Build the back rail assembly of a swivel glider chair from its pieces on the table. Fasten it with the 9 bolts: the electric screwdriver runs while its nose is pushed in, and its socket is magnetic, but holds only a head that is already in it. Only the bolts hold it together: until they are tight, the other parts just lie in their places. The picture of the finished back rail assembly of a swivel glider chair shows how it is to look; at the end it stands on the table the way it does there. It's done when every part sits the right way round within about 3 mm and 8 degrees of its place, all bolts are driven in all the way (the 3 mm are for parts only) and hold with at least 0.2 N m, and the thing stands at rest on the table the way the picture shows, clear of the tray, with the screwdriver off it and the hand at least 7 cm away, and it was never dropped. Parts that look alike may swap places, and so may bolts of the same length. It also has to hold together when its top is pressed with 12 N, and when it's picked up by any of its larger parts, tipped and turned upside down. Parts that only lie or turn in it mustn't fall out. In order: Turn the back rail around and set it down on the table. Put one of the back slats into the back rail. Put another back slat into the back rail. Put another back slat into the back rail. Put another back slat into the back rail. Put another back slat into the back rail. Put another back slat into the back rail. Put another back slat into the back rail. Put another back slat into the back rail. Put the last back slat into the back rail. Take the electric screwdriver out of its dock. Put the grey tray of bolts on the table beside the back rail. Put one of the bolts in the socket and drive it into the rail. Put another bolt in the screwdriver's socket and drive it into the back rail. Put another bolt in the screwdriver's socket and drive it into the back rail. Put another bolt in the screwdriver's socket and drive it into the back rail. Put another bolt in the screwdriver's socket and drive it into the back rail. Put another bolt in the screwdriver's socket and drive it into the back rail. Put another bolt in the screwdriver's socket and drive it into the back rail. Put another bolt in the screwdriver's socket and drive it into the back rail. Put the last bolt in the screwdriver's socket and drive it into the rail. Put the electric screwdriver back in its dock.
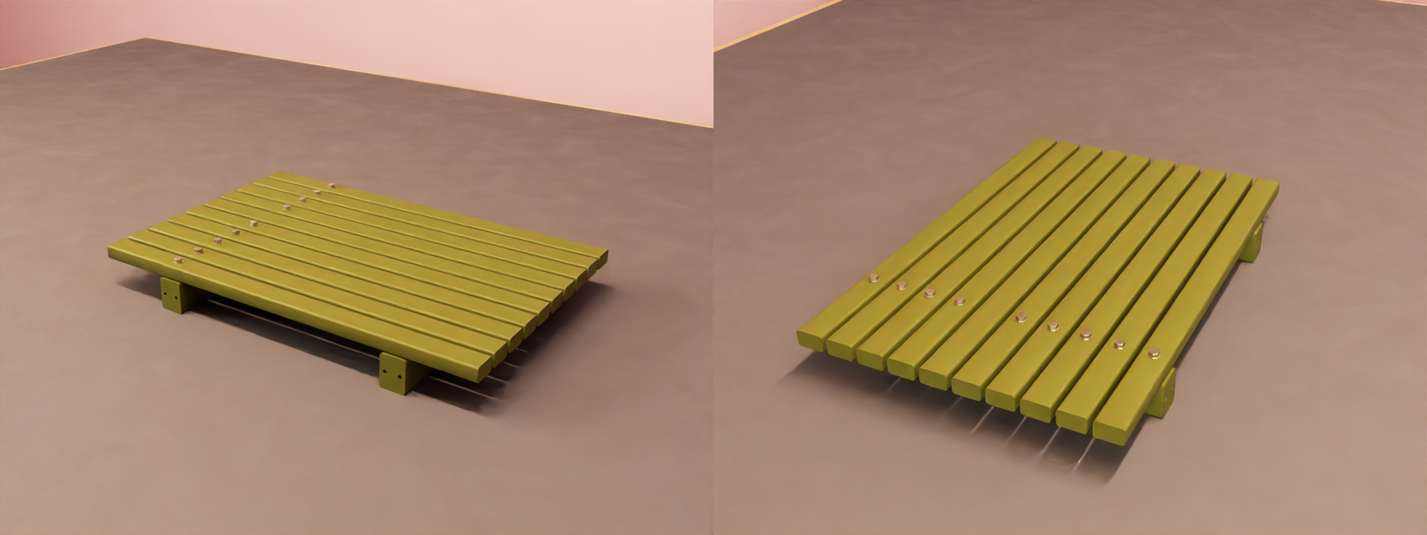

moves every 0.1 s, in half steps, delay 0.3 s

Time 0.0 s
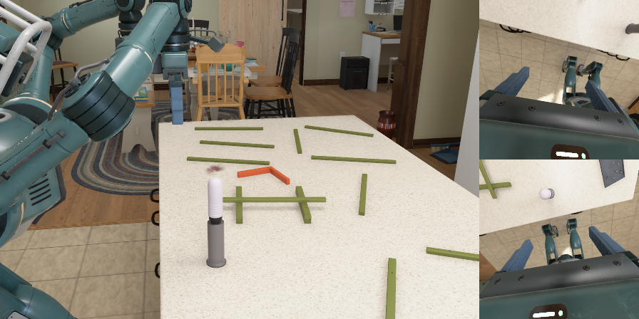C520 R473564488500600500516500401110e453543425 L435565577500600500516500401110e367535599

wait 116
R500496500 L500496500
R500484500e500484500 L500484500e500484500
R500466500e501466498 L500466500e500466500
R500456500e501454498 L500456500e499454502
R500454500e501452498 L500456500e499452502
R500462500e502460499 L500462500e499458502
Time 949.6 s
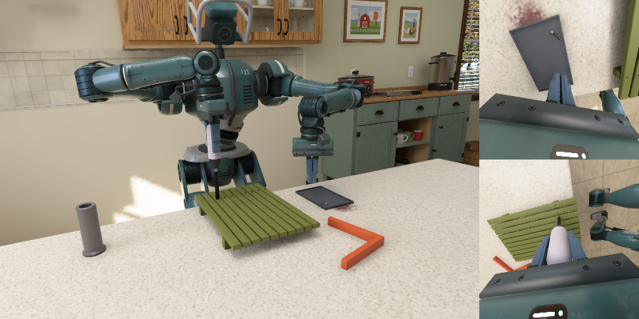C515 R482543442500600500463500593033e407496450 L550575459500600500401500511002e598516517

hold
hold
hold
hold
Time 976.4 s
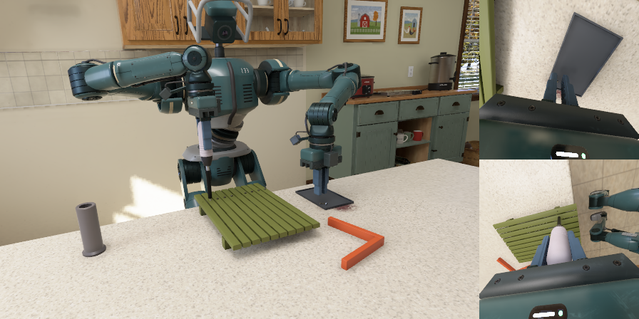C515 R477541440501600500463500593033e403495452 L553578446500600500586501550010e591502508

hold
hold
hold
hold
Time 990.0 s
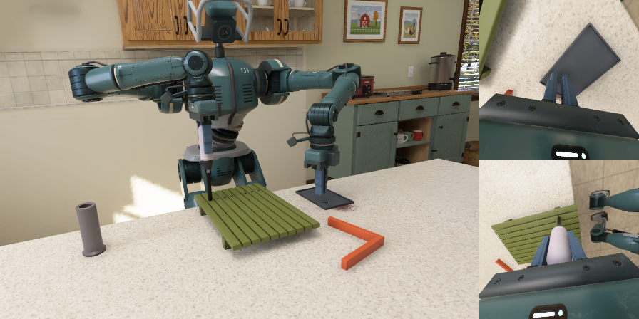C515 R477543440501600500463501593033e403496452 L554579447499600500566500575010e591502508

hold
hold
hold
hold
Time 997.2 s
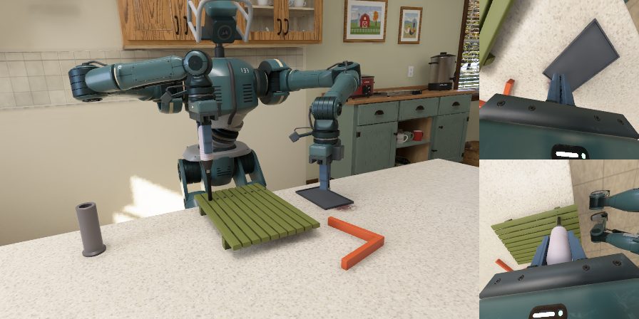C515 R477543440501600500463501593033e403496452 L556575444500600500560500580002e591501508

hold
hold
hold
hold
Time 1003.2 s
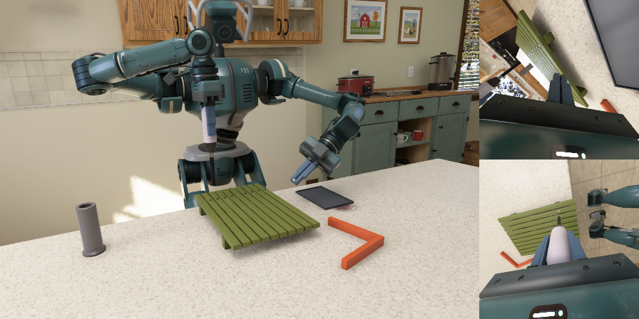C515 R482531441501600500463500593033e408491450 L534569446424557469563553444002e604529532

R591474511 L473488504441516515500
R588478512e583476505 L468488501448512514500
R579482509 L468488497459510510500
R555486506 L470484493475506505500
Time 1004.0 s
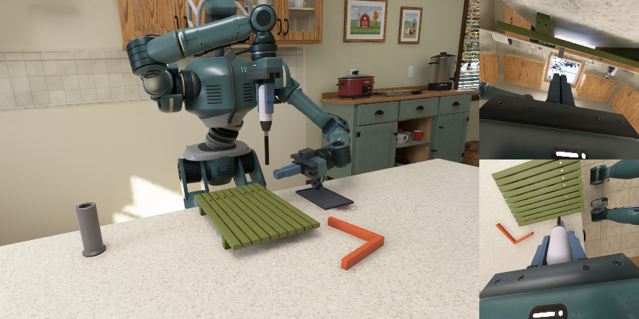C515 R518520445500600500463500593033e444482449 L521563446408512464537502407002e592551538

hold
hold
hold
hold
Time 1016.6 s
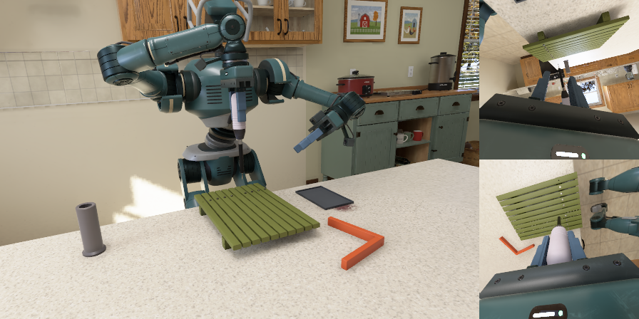C515 R496525442501600500463501593033e422487448 L541547457423554466510457410036e609528546

R439528496 L559466537488534444500
R467524499 L559466537491536444500
R487516500 L559466537494538445500
R498508499 L561466538498540447500
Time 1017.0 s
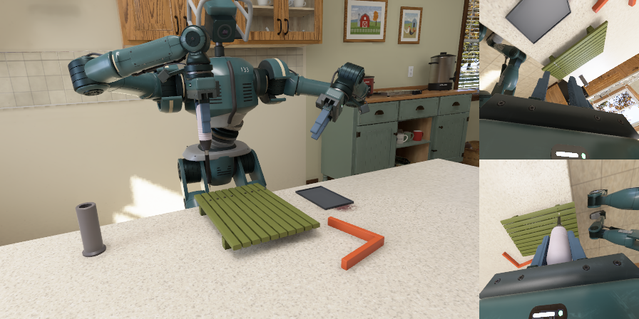C515 R475531440501600500463501593033e402492452 L554540465445578470470448420036e613517549

L560466536501542449500
L559462535503542450500
L553462532506538454500e501458498
L544470525507528465500e502456505
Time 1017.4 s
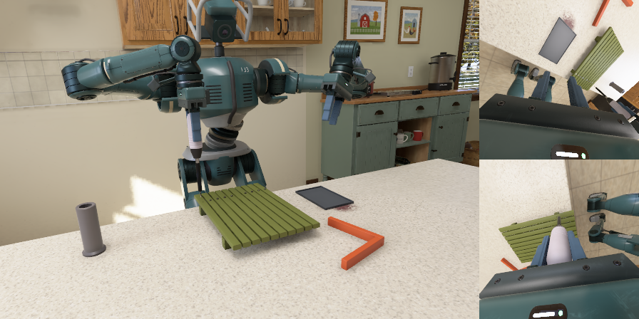C515 R471535440501600500463501593033e398494454 L568532474474594476430465437036e614509549

Re499500502 L529482517506518476500e502464510
L515494510502510487500
L504496502502504496500
R500494500
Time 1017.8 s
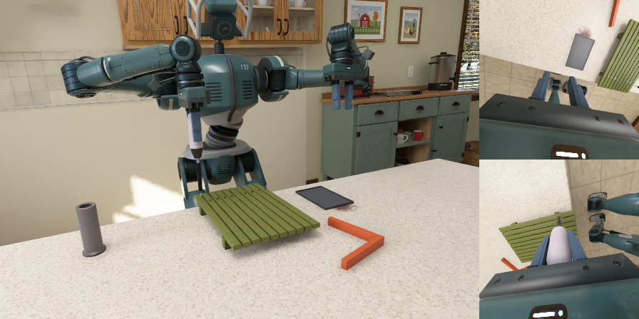C515 R471535440501600500463501593033e398492454 L580524480501599483409494459036e615500549

hold
hold
L500500500
hold
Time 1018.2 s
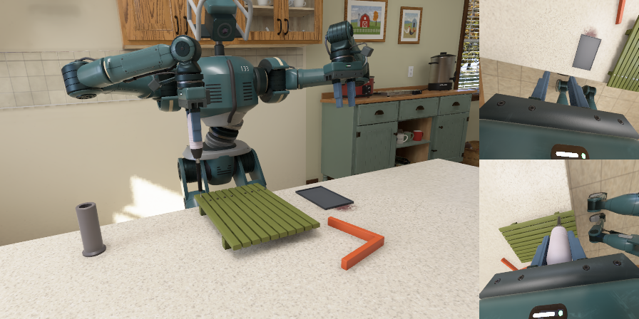C515 R471535440501600500463501593033e398494454 L582523482506599484407500463036e615498549

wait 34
R503498499
R505502496
R505504494
R506504492
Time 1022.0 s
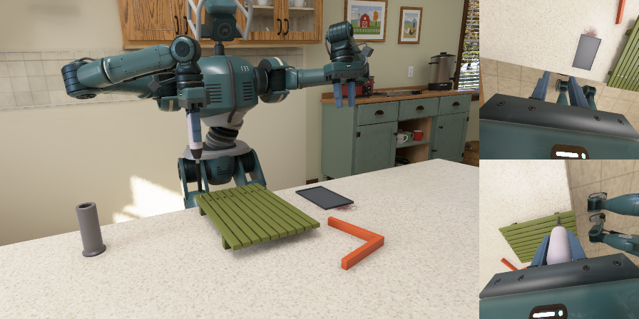C515 R471535440501600500463500593033e398494454 L582523481506599484407500463036e615498549

R504502493
R502504496
R500506500
R500506500
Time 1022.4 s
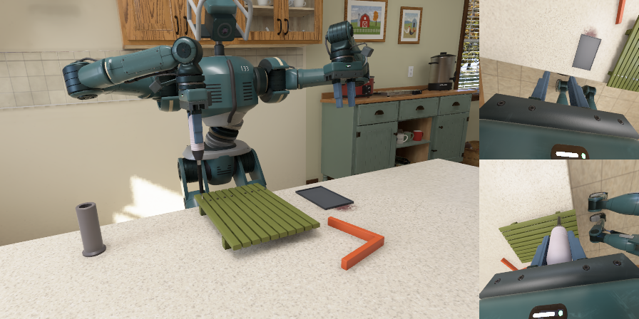C515 R472536439501600500463500593033e399494453 L582523481506599484407500463036e615498549

R500504500
R499504502
R499506502
R500506500
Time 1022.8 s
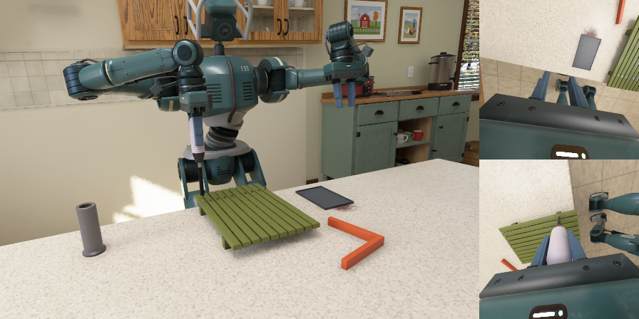C515 R472538438501600500463501593033e399495453 L582523481506599484407500463036e615498549

R500504500
R498502499
R498502499
R500502500
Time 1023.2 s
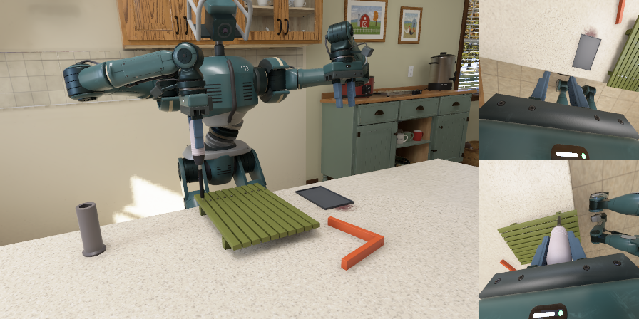C515 R472539438501600500463500593033e399495453 L582523481506599484407500463036e615498549

R500502500
R500502500
R500504500
R500498500
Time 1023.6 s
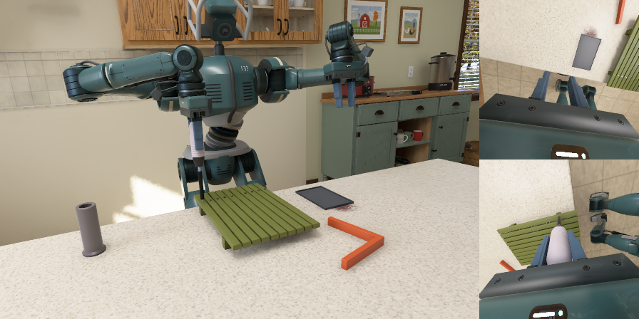C515 R472540438501600500463500593033e398496453 L582523481506599484407500463036e615498549

hold
hold
hold
hold
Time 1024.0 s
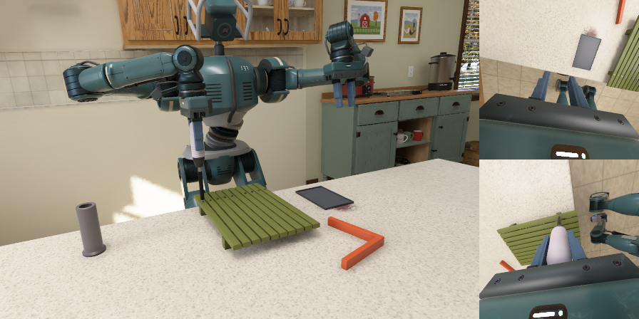C515 R472540438501600500463500593033e398496453 L582523482506599484407500463036e615498549

hold
hold
hold
hold
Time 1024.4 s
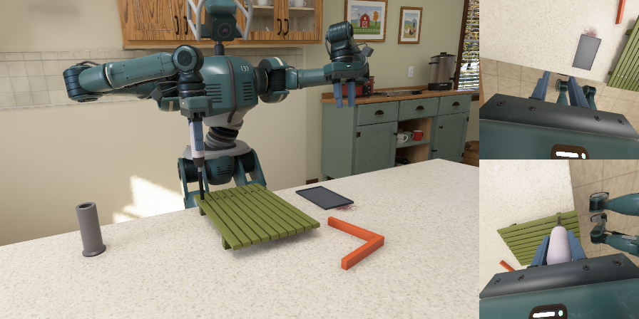C515 R472540438501600500463500593033e398496453 L582523481506599484407500463036e615498549

hold
hold
hold
hold
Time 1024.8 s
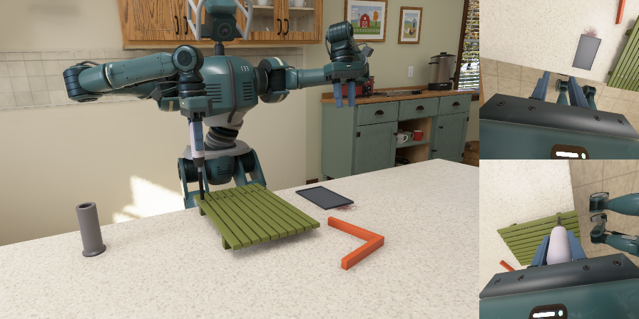C515 R472540438501600500463500593033e398496453 L582523481506599484407500463036e615498549

hold
hold
hold
hold
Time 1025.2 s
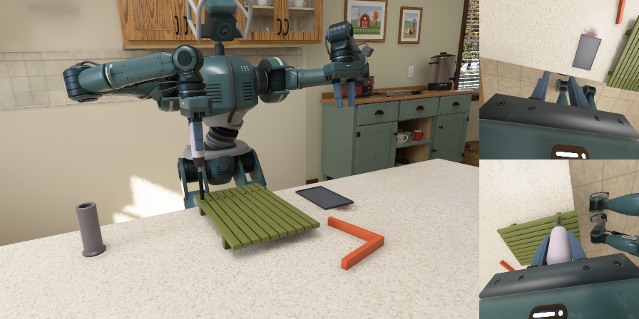C515 R472540438501600500463500593033e398496453 L582523481506599484407500463036e615498549

hold
hold
hold
R500500500
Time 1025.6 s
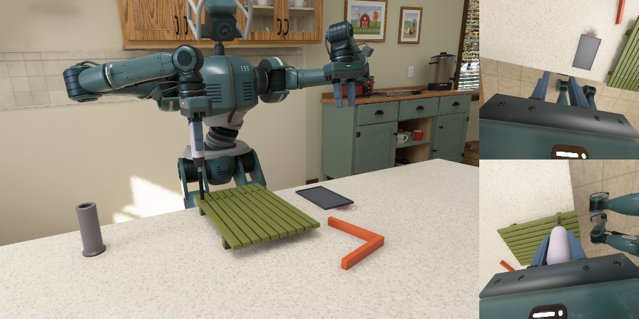C515 R472540438501600500463500593033e398496453 L582523481506599484407500463036e615498549

R502500501
R504502502
hold
R504500502
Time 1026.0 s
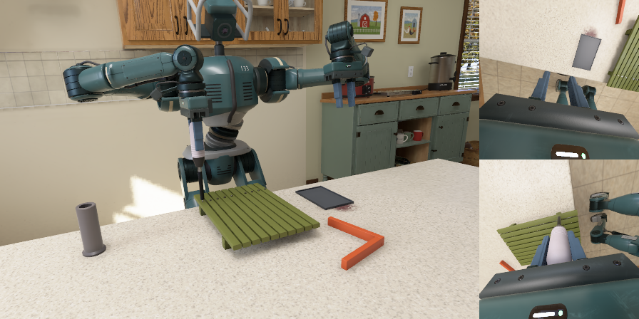C515 R472540438501600500463500593033e398496453 L582523481506599484407500463036e615498549

hold
hold
hold
R498500499
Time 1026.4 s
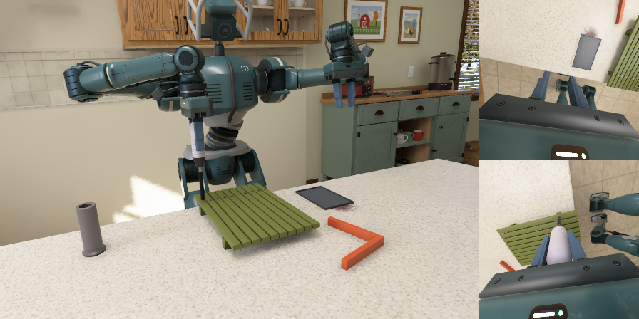C515 R472541438500600500463501593033e399496453 L582523482506599484407500463036e615498549

hold
R496500498
R496500500
R494500499
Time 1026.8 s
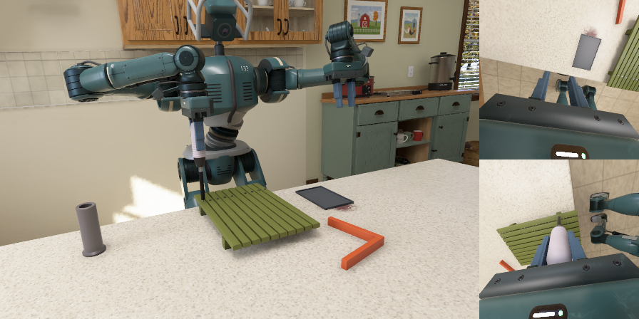C515 R472541438501600500463501593033e399496453 L582523482506599484407500463036e615498549

hold
hold
hold
R500500500
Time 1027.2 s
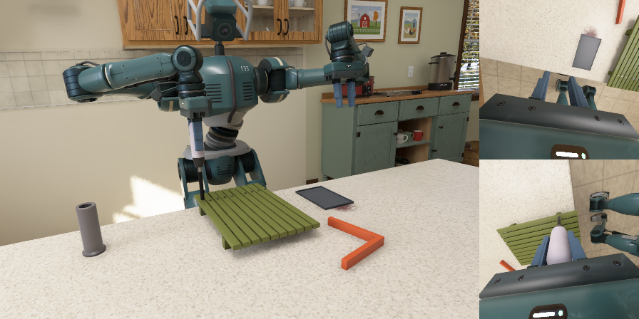C515 R472541438502600500463501593033e398496454 L582523482506599484407500463036e615498549

R502500501
R504500500
hold
hold
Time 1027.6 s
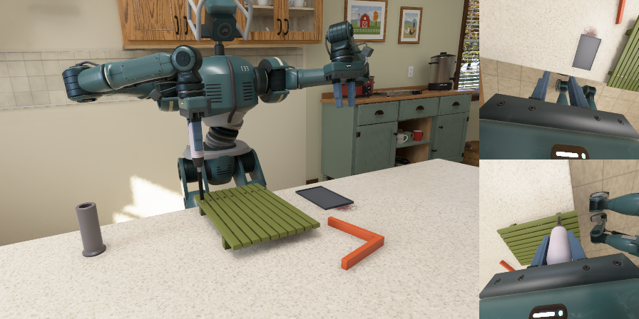C515 R471540438501600500463501593033e398496454 L582523482506599484407500463036e615498549

hold
hold
hold
Re509558496
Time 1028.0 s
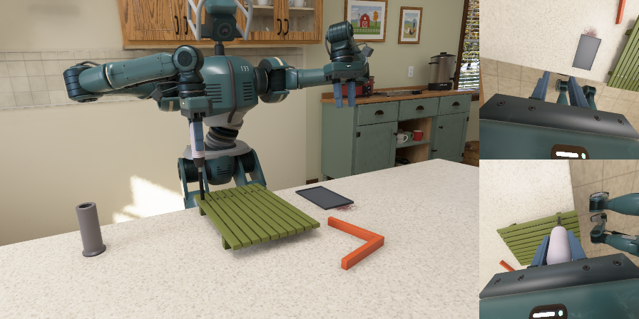C515 R472541438501600500463500593033e399496453 L582523482506599484407500463036e615498549

hold
hold
hold
hold
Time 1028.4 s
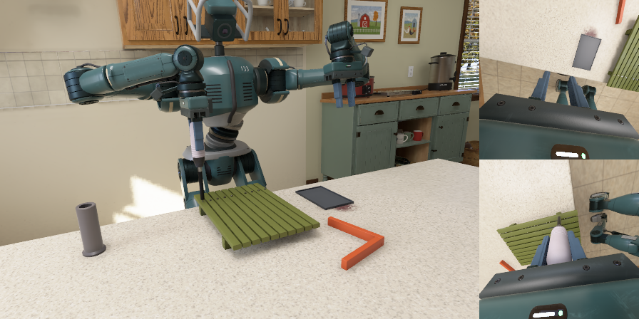C515 R472541438501600500463501593033e399501453 L582523482506599484407500463036e615499549

hold
hold
hold
hold
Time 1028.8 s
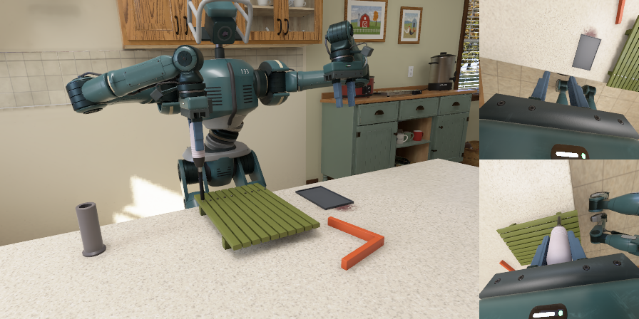C515 R472541438501600500463501593033e400503453 L582523481506599484407500463036e614499549

hold
hold
hold
R500502500
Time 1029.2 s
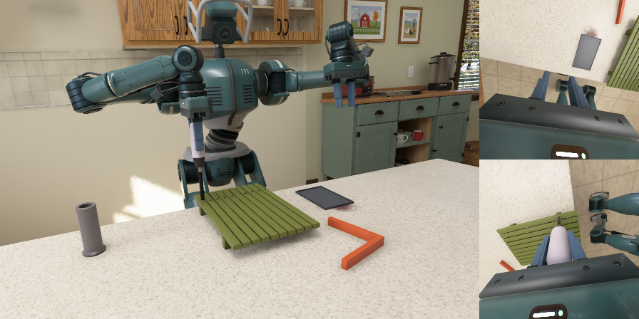C515 R472541438501600500463500593033e400503453 L582523482506599484407500463036e614499549

R500506500
R500508500
R500508500
hold
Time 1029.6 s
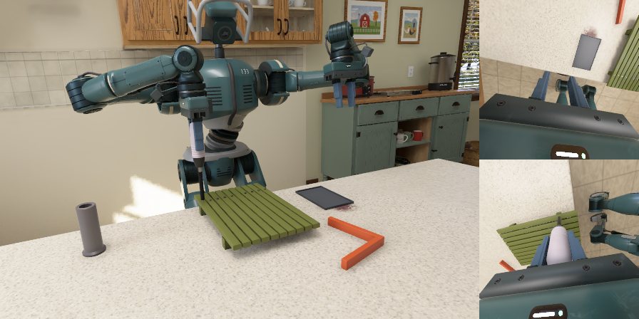C515 R472541438501600500463500593033e400503453 L582523482506599484407500463036e614499549

hold
hold
R500508500
hold
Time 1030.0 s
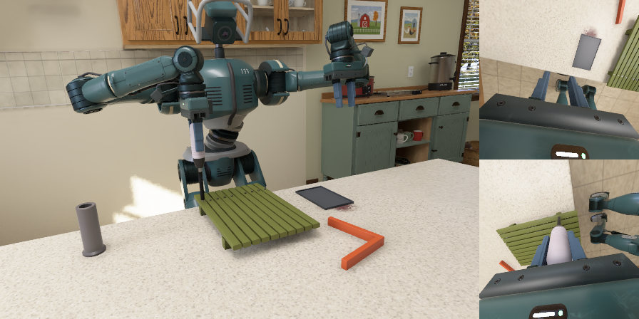C515 R472541438501600500463501593033e400503453 L582523482506599484407500463036e614499549

hold
hold
R500508500
hold
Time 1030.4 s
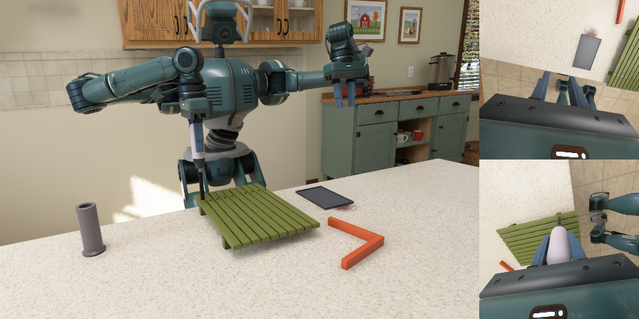C515 R472541438501600500463501593033e400504453 L582523482506599484407500463036e614499549

hold
hold
hold
R500508500
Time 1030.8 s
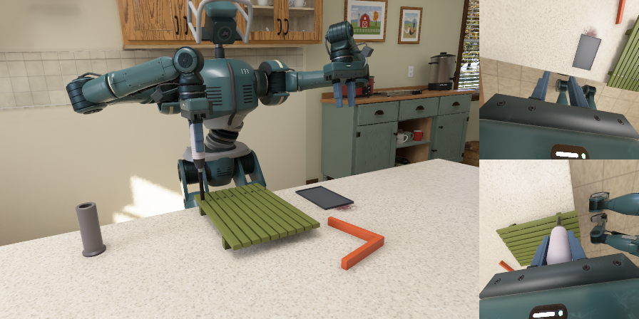C515 R472541438501600500463501593033e400504453 L582523482506599484407500463036e614499549

hold
hold
hold
hold
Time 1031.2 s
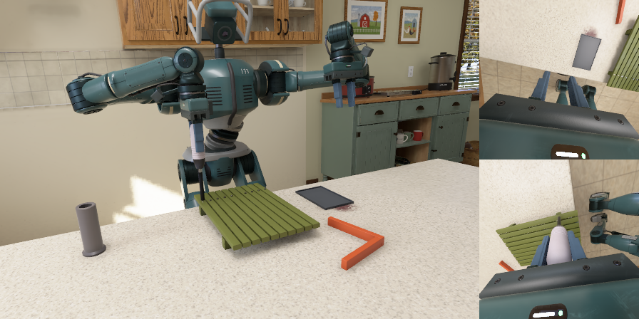C515 R472542438501600500463501593033e400504453 L582523482506599484407500463036e614499549

R500508500
hold
hold
hold
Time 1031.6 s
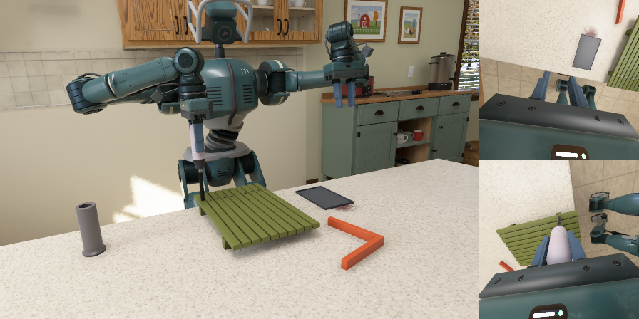C515 R472542438501600500463501593033e400504453 L582523482506599484407500463036e614499549

R500508500
hold
hold
hold
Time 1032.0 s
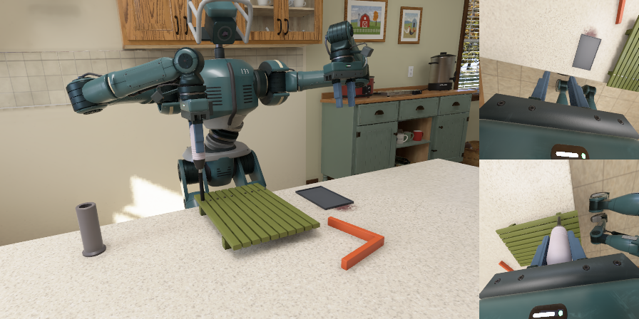C515 R472542438501600500463501593033e400504453 L582523482506599484407500463036e614499549

R498508499
hold
hold
R500508500
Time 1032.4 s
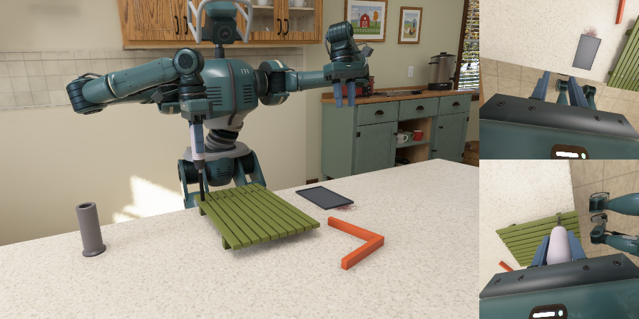C515 R472542438501600500463501593033e400504453 L582523482506599484407500463036e614499549

hold
hold
hold
hold
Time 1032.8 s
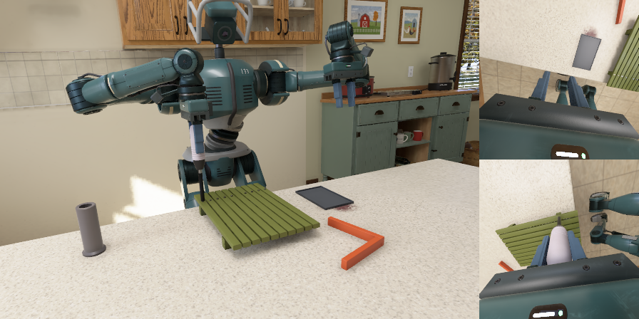C515 R472542438501600500463501593033e399504453 L582523482506599484407500463036e614499549

R500508500
hold
hold
R500508500
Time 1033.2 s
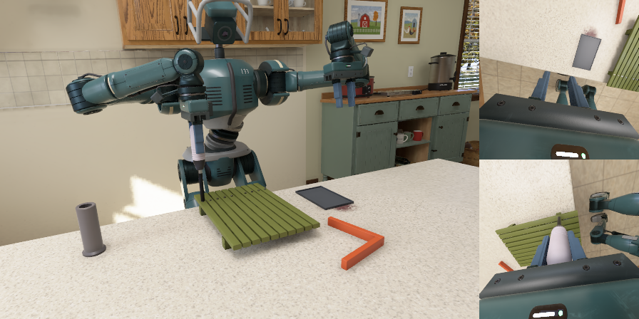C515 R472542438501600500463501593033e400504453 L582523482506599484407500463036e614499549

hold
hold
R500508500
hold
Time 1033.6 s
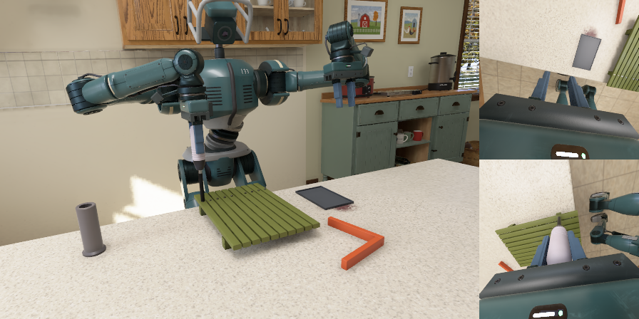C515 R472542438501600500463501593033e400504453 L582523482506599484407500463036e614499549

hold
hold
R500508500
hold
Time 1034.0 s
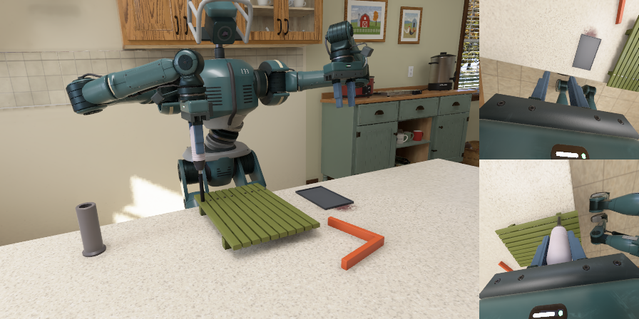C515 R472543438501600500463501593033e400504453 L582523482506599484407500463036e614499549

hold
R500508500
hold
hold
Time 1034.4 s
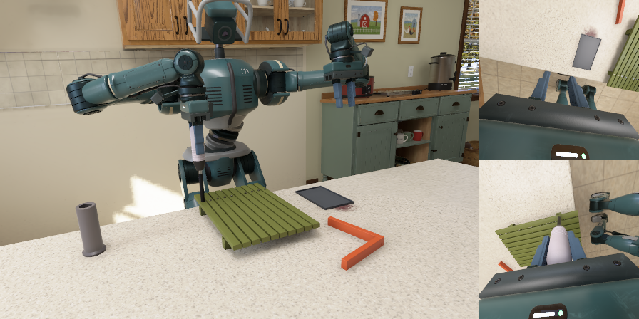C515 R472543438501600500463501593033e400504453 L582523482506599484407500463036e614499549

R500508500
hold
hold
hold
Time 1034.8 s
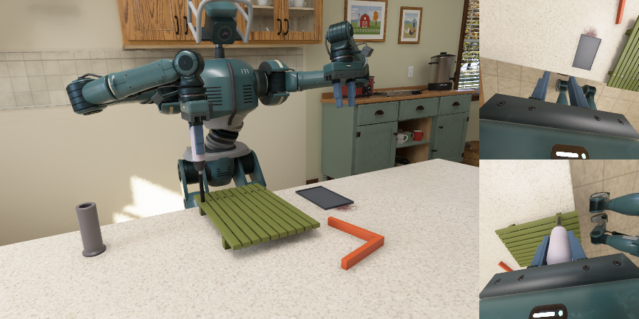C515 R472543438501600500462501593033e400504453 L582523482506599484407500463036e614499549

hold
hold
hold
hold
